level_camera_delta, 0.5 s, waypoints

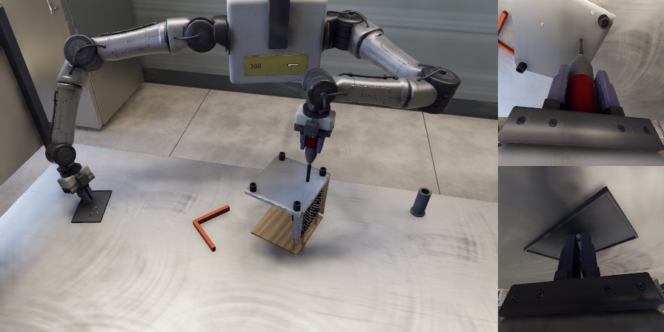R -553 932 959, 30 94 -17, 50 0 87, 6. L 167 639 858, 0 100 0, 93 0 -36, 34. Base. Camera 960, 0 64 77, 100 1 0

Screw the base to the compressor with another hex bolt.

R500506503500500500515 L501504499499500500466
